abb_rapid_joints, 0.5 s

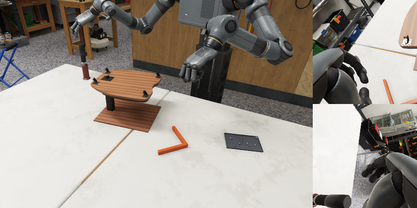R joints 3 38 10 115 7 -87 4, 508 -518 1061, -7 -47 -88, 98 -20 3, 70, tips 17 4 123, 28 90 124, 6 90 125, -13 40 67. L joints 14 49 -12 122 43 -79 21, 559 263 1041, 0 0 -100, -96 27 0, 0, tips 17 -35 107, 25 -58 109, 6 -44 75, -13 -40 67. Torso joints 741. Base. Camera 1198 638 1406, -64 -55 -54, -66 75 2
T_ROB_R: MoveAbsJ [3.2,38.2,9.6,115.2,7.2,-86.7,4.2], vmax, fine, tool0;
T_ROB_R: g_MoveTo 69.8;
T_ROB_R: Set_thumb [16.8,3.5,123.5];
T_ROB_R: Set_index [27.5,89.9,124.4];
T_ROB_R: Set_middle [5.6,89.7,124.7];
T_ROB_R: Set_ring [-13.1,40.1,66.6];
T_ROB_L: MoveAbsJ [13.5,48.5,-11.7,121.8,42.5,-78.6,21.0], vmax, fine, tool0;
T_ROB_L: g_MoveTo 0.0;
T_ROB_L: Set_thumb [17.1,-35.0,107.3];
T_ROB_L: Set_index [24.9,-57.8,108.6];
T_ROB_L: Set_middle [5.6,-44.0,74.6];
T_ROB_L: Set_ring [-13.1,-40.4,66.7];
Set_torso [741.1];
Set_base [0.0,0.0,0.0];

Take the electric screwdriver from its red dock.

T_ROB_R: MoveAbsJ [6.5,36.5,23.7,106.8,25.3,-87.2,2.8], vmax, fine, tool0;
T_ROB_R: g_MoveTo 70.0;
T_ROB_R: Set_thumb [16.9,3.4,123.5];
T_ROB_R: Set_index [27.7,90.1,124.3];
T_ROB_R: Set_middle [5.6,89.9,124.7];
T_ROB_R: Set_ring [-13.1,40.1,66.4];
T_ROB_L: Set_thumb [17.1,-35.4,107.3];
T_ROB_L: Set_index [24.7,-57.2,108.6];
T_ROB_L: Set_middle [5.6,-44.1,74.5];
T_ROB_L: Set_ring [-13.2,-40.5,66.5];
Set_base [-0.1,0.0,0.0];
